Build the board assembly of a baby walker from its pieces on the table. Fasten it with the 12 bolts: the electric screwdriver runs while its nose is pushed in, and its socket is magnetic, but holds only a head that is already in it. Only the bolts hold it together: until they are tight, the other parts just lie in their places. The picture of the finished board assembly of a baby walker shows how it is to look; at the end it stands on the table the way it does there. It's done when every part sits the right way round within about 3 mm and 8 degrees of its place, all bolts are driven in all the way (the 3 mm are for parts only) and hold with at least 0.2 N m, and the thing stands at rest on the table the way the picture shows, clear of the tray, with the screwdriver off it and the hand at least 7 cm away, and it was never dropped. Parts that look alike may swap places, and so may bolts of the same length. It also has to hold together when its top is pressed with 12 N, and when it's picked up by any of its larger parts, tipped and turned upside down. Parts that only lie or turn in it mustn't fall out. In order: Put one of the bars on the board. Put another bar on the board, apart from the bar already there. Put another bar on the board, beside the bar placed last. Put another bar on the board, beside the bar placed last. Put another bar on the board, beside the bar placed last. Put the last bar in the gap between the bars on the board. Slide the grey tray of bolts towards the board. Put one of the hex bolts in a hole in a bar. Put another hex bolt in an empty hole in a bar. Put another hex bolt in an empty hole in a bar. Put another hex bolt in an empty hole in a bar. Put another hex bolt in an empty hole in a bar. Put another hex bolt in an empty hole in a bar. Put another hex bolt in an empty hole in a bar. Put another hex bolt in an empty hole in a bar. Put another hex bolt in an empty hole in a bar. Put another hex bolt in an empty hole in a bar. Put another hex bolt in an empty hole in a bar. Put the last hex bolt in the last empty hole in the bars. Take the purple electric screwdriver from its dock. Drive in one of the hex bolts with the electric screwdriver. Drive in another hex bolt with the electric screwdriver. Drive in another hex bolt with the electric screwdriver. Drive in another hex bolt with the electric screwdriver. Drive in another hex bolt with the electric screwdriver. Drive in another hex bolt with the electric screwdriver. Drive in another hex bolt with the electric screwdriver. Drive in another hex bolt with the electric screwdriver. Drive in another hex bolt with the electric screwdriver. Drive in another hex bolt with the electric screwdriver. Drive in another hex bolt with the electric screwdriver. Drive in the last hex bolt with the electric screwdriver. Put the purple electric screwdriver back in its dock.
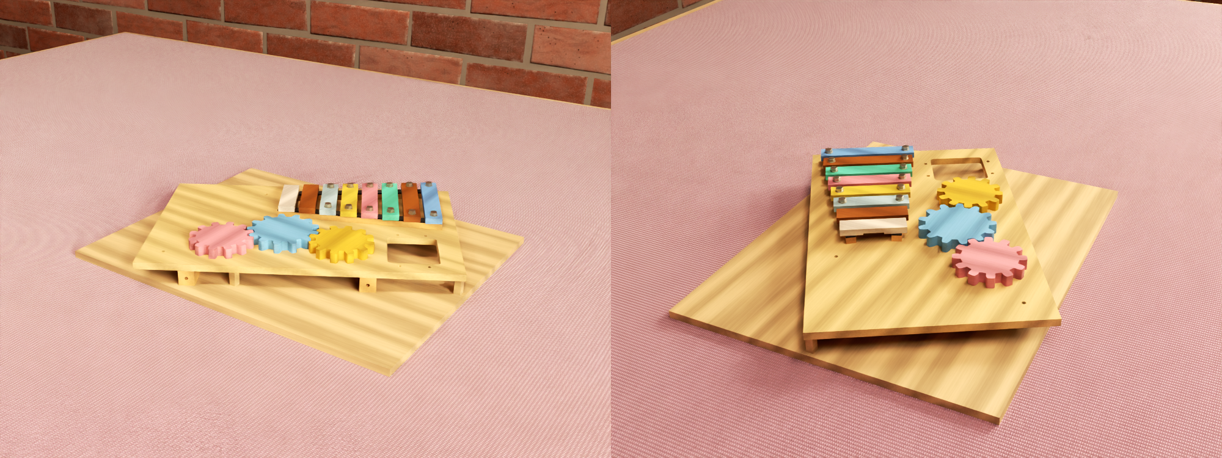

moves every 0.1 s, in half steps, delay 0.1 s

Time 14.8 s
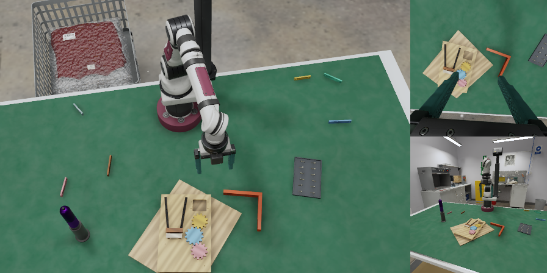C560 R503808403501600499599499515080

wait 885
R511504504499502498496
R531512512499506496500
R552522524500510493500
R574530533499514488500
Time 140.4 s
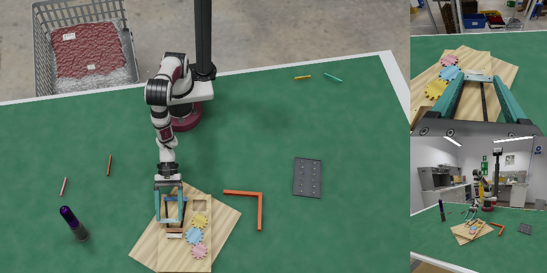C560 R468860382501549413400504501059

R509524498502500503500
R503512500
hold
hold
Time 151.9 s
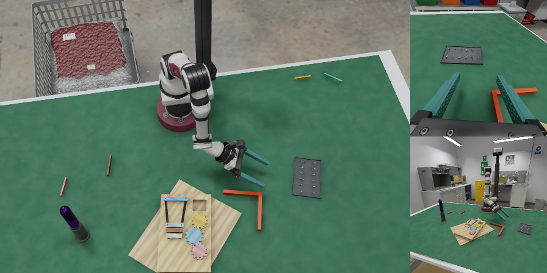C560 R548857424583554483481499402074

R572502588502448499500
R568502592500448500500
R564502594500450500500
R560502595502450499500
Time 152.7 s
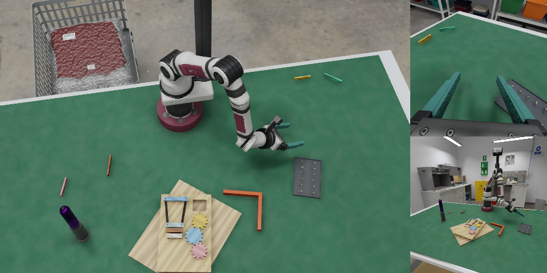C560 R577858464572554544553499415074

R543504602502450499500
R537506604500450500500
R532506603500452500500
R527508604503452500500
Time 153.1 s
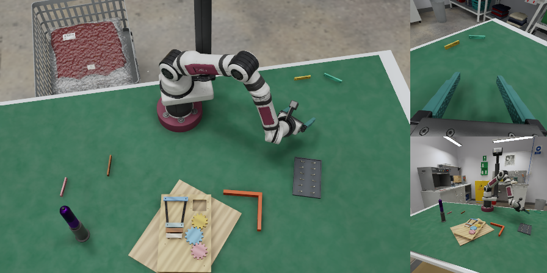C560 R586859487550555567580499440074

R523510605503452500500
R520512605500452500500
R518512606500450500500
R511514606502450499500
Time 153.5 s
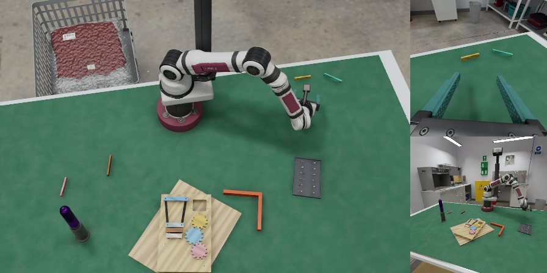C560 R591861510522555580596500473074

R507514607502452499500
R503518595500456500500
R500524577500464500500
R500526550502478499500
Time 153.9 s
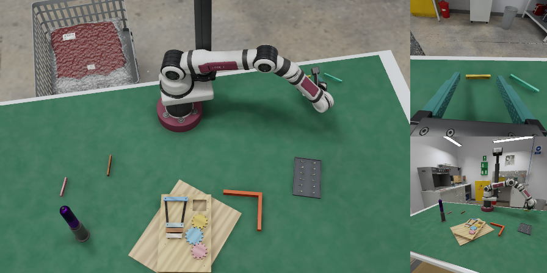C560 R592865531493555583600500508074

R499526523502490499500
R499520506
hold
hold
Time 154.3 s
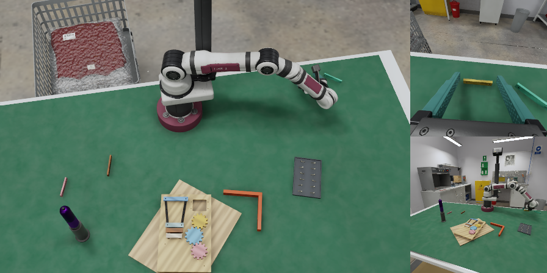C560 R592869536487555583599500516074

hold
hold
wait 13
R500504500
R500508500
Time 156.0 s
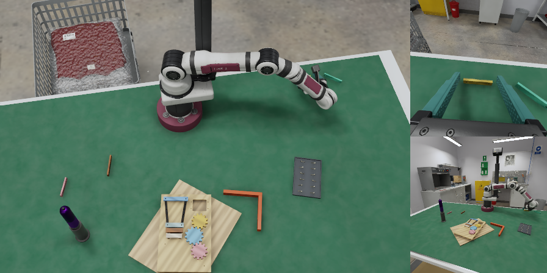C560 R592869536487555583599500515074

R500510500
R500510500
R500510500
R500510500
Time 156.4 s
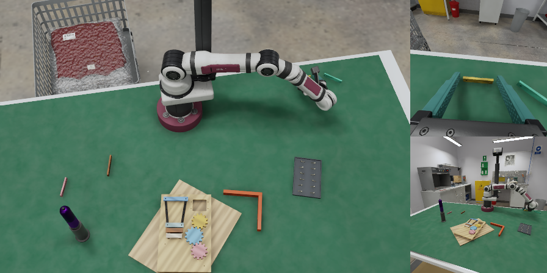C560 R592872536487555583599500516074

R500510500
R500510500500500500492
hold
R502502499500500500492
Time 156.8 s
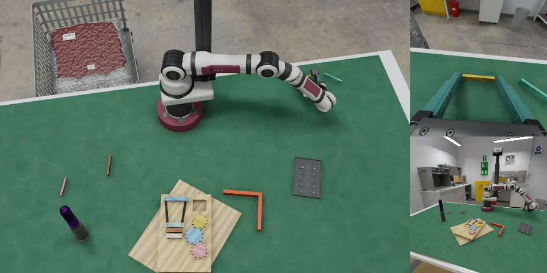C560 R592874536487555583599500516067

R502500499500500500492
R500500500
hold
hold
R500500500500500500492
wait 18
R500496500
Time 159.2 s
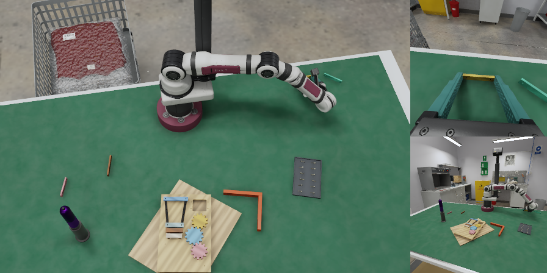C560 R592874536487555583599500516064

R499482498
R494468489497500500500
R487462465490502497500
R476462441485504496500
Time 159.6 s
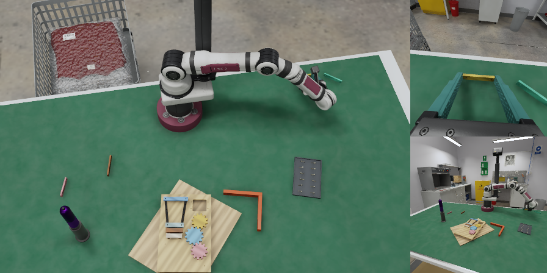C560 R591869534488556582599499515064

R468470419480504493500
R462478404476504491500
R458482396473504490500
R458486396470502490500
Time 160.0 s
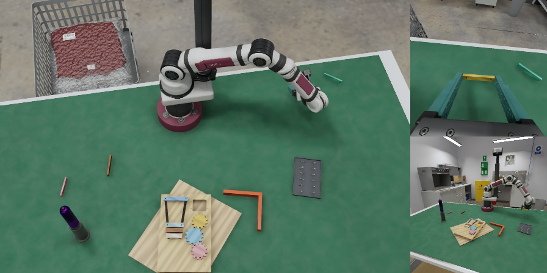C560 R584863516497569573599494510064

R457490395470502490500
R457492395470504490500
R456494393470504490500
R455496394470504490500
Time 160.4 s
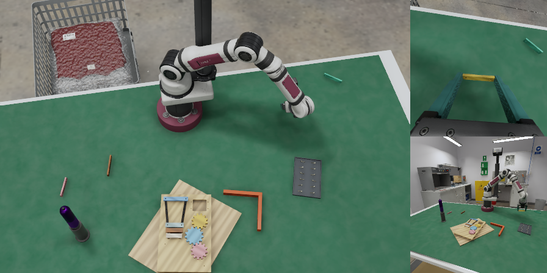C560 R575861493506582556599487508064

R451496397471504491500
R448496399470504493500
R446496400471504494500
R446498400469504495500
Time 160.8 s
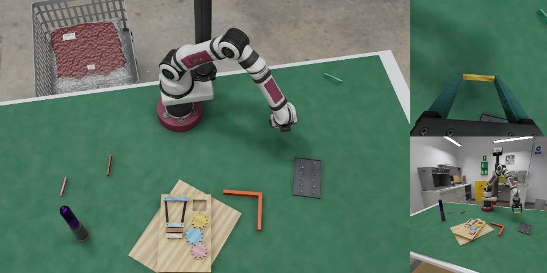C560 R564860471515591538598481507064

R444498400469504495500
R439496401469506495500
R438494402470506497500
R436494403470506500500
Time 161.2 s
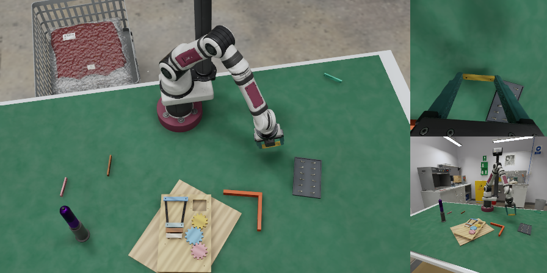C560 R552859449521596517597478507064

R436494406470508500500
R431492407470508500500
R425492409468508501500
R422492411470508503500
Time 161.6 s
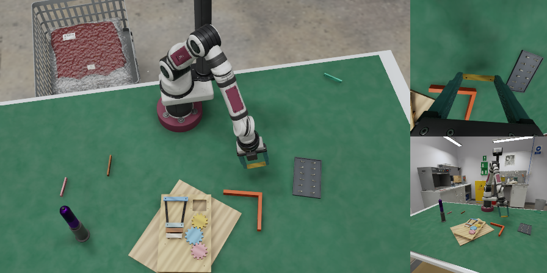C560 R537857429523597496597477507064

R420490415471508504500
R415492418472508506500
R411494424472508509500
R408496429473508510500
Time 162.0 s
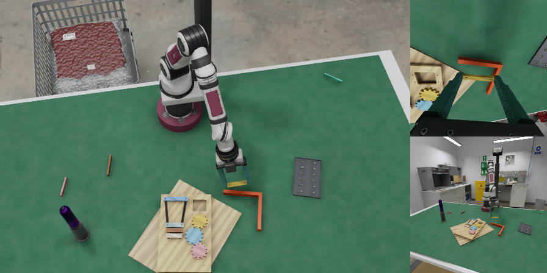C560 R520855412521595475598480505064

R400498432476508511500
R393500439477508509500
R388506443478508511500
R386514447479506513500
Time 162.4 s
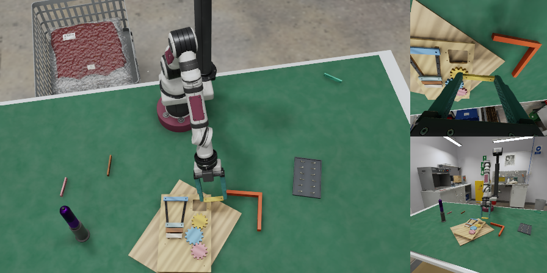C560 R500854398512590458599487503064

R384520454481506514500
R388524463485506513500
R408532473489506513500
R433536483492504509500
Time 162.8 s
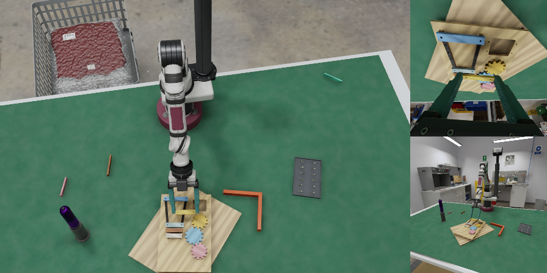C560 R478859389503585448600496500064

R461532491495502506500
R488526497
R497514500
hold
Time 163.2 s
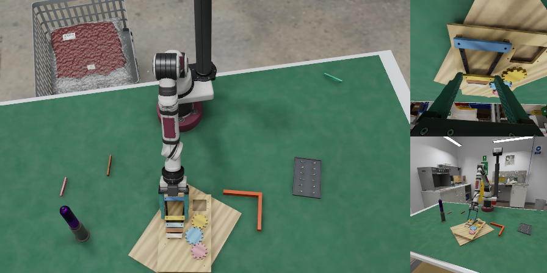C560 R471865388499584445600500499064

R500500500
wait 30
R500502500
R499508498
R499510498500500497500
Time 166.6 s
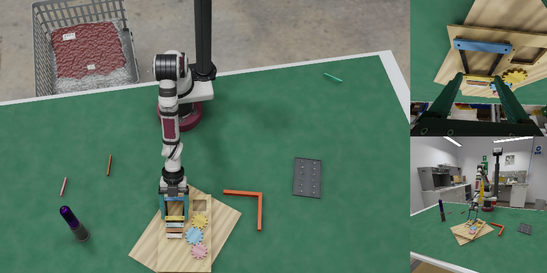C560 R471866388499584445600500499064

R500508500
hold
hold
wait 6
R500504500
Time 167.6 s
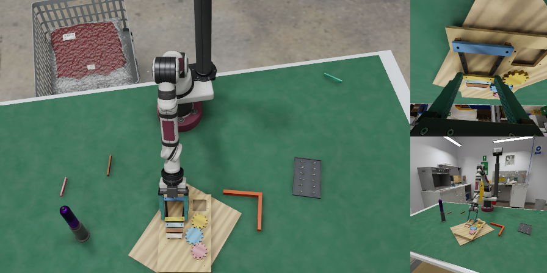C560 R471867388500584446600499499064

R500506500
hold
R500500500500500500514
R500500500500500500505
